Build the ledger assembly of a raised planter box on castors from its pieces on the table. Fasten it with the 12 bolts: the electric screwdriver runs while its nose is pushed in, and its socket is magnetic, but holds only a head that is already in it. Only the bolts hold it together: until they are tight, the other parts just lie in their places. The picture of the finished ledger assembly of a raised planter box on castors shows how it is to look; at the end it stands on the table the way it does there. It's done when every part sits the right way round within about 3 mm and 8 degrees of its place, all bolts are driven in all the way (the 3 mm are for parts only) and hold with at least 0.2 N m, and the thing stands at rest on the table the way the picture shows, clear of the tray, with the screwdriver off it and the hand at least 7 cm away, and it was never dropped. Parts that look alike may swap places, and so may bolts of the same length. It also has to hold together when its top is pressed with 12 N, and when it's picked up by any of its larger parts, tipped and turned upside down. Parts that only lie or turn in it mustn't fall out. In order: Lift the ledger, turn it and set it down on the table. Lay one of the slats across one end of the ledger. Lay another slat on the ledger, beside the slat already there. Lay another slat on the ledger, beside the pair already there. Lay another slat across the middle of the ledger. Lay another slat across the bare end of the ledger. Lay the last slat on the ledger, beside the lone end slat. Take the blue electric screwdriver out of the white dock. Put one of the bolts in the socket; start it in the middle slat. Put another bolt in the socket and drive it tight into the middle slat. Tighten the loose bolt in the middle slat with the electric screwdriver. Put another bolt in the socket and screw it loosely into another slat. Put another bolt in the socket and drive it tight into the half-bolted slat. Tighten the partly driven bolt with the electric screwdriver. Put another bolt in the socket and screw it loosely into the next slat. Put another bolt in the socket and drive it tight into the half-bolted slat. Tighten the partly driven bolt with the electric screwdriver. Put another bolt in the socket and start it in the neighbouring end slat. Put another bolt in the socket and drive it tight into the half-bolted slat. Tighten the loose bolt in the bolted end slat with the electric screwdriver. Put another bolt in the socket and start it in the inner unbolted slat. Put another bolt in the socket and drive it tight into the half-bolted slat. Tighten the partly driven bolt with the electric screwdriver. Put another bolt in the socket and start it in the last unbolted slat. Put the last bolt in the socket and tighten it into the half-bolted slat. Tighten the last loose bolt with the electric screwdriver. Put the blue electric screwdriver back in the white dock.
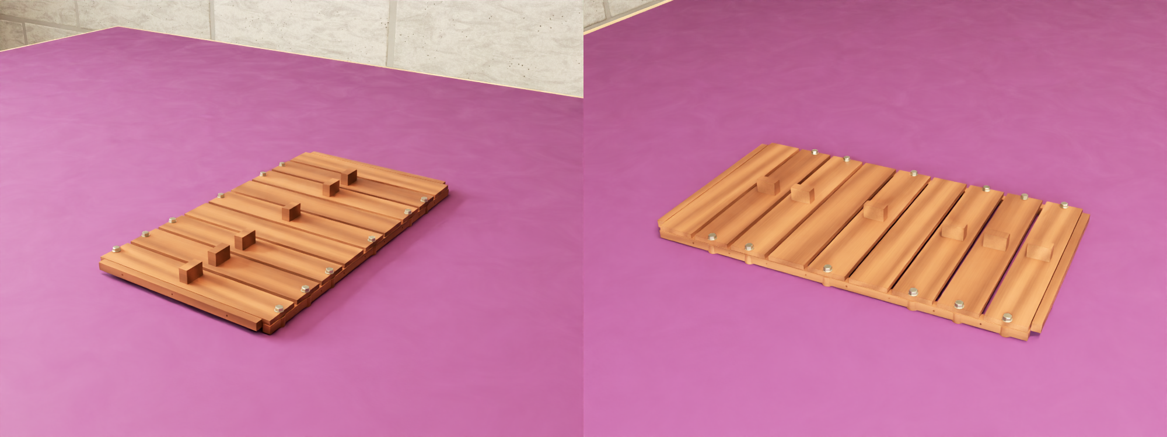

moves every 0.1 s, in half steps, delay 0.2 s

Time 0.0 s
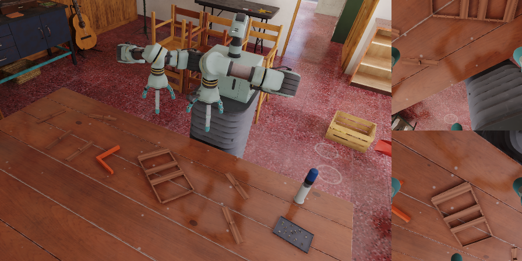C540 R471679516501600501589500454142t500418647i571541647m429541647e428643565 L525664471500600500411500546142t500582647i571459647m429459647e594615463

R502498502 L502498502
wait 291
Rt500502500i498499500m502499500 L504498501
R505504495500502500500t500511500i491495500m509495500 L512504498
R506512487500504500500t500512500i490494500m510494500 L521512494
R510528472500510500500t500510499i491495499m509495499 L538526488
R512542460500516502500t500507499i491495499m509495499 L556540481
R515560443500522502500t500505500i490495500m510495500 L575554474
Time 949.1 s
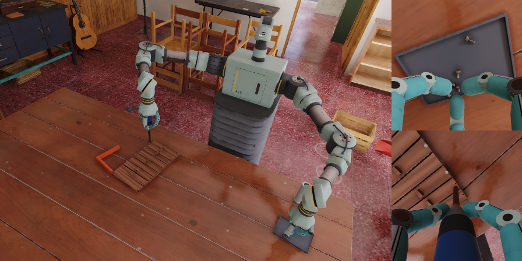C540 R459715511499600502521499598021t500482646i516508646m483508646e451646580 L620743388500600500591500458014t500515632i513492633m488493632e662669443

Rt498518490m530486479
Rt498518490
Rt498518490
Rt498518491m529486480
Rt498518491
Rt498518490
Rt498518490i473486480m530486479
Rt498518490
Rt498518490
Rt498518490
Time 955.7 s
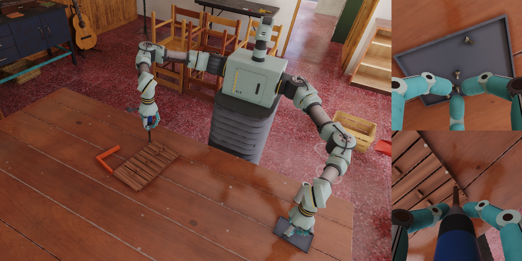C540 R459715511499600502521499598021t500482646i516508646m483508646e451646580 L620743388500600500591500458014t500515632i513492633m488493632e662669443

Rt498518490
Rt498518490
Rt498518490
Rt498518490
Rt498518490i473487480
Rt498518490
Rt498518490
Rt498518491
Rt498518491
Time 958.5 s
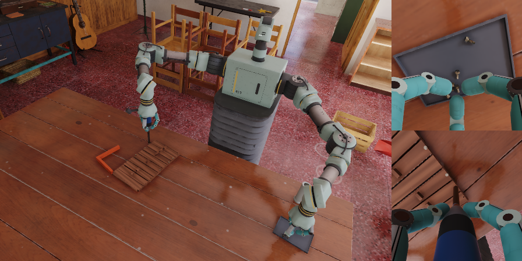C540 R458716510499600502521499598021t500482646i516508646m483508646e451646580 L620743388500600500591500458014t500515632i513492633m488493632e662669443

R502500502t498518490
R502500502t498518490
Rt498518491
Rt498518490
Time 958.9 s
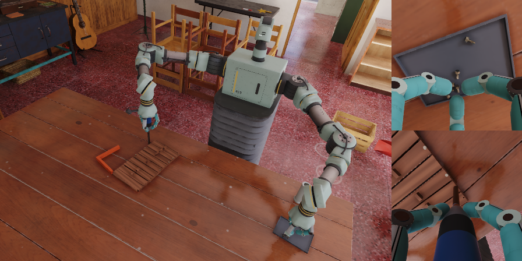C540 R458717510499600502521499598021t500482646i516508646m483508646e451647580 L620743388500600500591500458014t500515632i513492633m488493632e662669443

Rt498518491
Rt498518490
Rt498518490
Rt498518490
Rt498518490
R502496502t498518490
Rt498518490
Rt498518490
Rt498518490
Rt498518490
Rt498518490
Rt498518490
Rt498518490
Rt498518490
Rt498518490
Rt498518490
Rt498518490
Rt498518490
Rt498518490
Rt498518490
Rt498518490
Rt498518490
Rt498518490
Rt498518490
Rt498518490
Rt498518490
Rt498518490
Rt498518490
Rt498518490
Rt498518490
Rt498518490
Rt498518490
Rt498518490
Rt498518490
Rt498518490
Rt498518490
Rt498518490
Rt498518490
Rt498518490
Rt498518490
Rt498518490
Rt498518490
Rt498518490
Rt498518490
Rt498518490
Rt498518490
Rt498518490
Rt498518490
Rt498518490
Rt498518490
Rt498518490
Rt498518490
Rt498518490
Rt498518490
Rt498518490
Rt498518490
Rt498518490
Rt498518490
Rt498518490
Rt498518490
Rt498518490
Rt498518490
Rt498518490
Rt498518490
Rt498518490
Rt498518490
Rt498518490
Rt498518490
Rt498518490
Rt498518490
Rt498518490
Rt498518490
Rt498518490
Rt498518490
Rt498518490
R500498502t498518490
R500502502t498518490
R500504502t498518490
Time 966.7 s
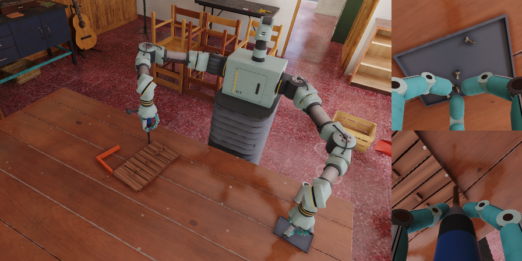C540 R458717510499600502521499598021t500482646i516508646m483508646e451647580 L620743388500600500591500458014t500515632i513492633m488493632e662669443

Rt498518490
R502500502t498518490
Rt498518491
Rt498518491
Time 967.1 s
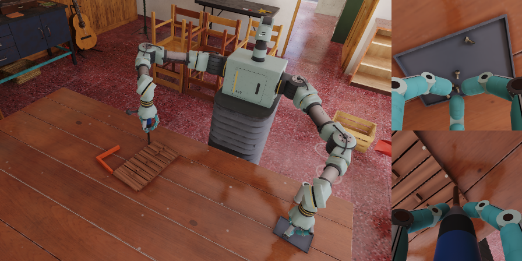C540 R458718510499600502521499598021t500482646i516509646m483508646e451647579 L620743388500600500591500458014t500515632i513492633m488493632e662669443

Rt498518491
Rt498518491m530486479
Rt498518491
Rt498518491
Rt498518491
Rt498518491
Rt498518491
Rt498518491
Rt498518491
Rt498518491
Rt498518491
Rt498518491
Rt498518491
Rt498518491
Rt498518491
Rt498518491
Rt498518491
Rt498518491
Rt498518491
Rt498518491
Rt498518490
Rt498518490i473487481
Rt498518491
Rt498518491
Rt498518491
Rt498518491
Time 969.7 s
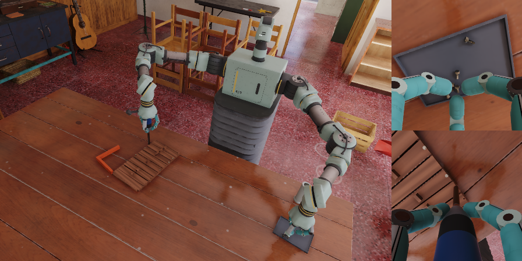C540 R458718510499600501521499598021t500482646i516509646m483508646e451647579 L620743388500600500591500458014t500515632i513492633m488493632e662669443

Rt498518490
Rt498518490
Rt498518490
Rt498518491
Rt498518491
Rt498518491
Rt498518490
Rt498518490
Rt498518490
Rt498518491
Rt498518491
Rt498518490
Rt498518490
Rt498518490
Rt498518491
Rt498518491
Rt498518490
Rt498518490
Rt498518490
Rt498518490
Rt498518490
Rt498518491
Rt498518491
Rt498518490
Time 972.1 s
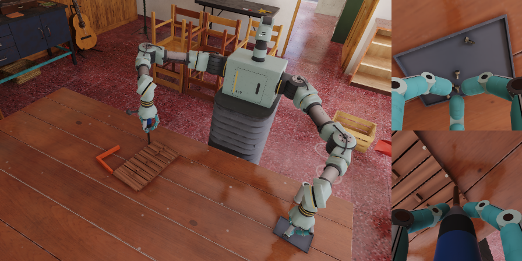C540 R458718510499600501521499598021t500482646i516509646m483508646e451647579 L620743388500600500591500458014t500515632i513492633m488493632e662669443

Rt498518490
Rt498518490
Rt498518490
Rt498518490
Rt498518490
Rt498518490
Rt498518490
Rt498518490
Rt498518490
Rt498518490
Rt498518490
Rt498518490
Rt498518490
Rt498518490
Rt498518490
Rt498518490
Rt498518490
Rt498518490
Rt498518490
Rt498518490
Rt498518490
R501498504t498518490
R501496504t498518490
R501494504500488500500t498518490e501492494
R502494502500456500500t498518490
R502494502500422500500t498518490
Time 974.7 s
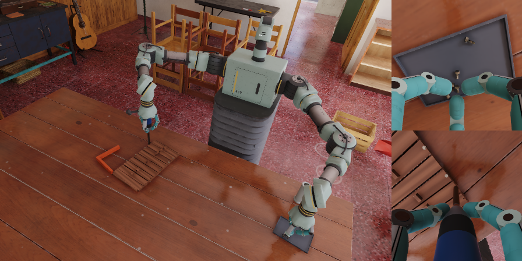C540 R458718511499600501521499598021t500482646i516509646m483508646e451647580 L620743388500600500591500458014t500515632i513492633m488493632e662669443

R504494501500400500500t498518490
R503494504500394500500t498518490
R502494502500394500500t498518490
R500494502500422500500t498518490
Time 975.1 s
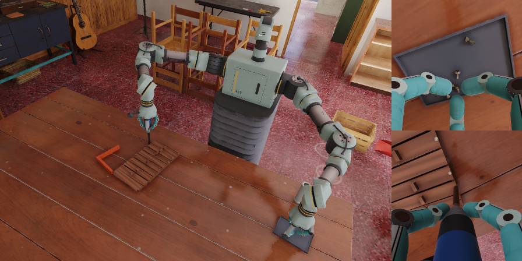C540 R458718511499600501485499599021t500482646i516509646m483508646e451646580 L620743388500600500591500458014t500515632i513492633m488493632e662669443

R500496500500486500500t498518490
R500496500500550500500t498518490e500498488
R502496500500592502500t498518490
R504494499500578502500t498518490
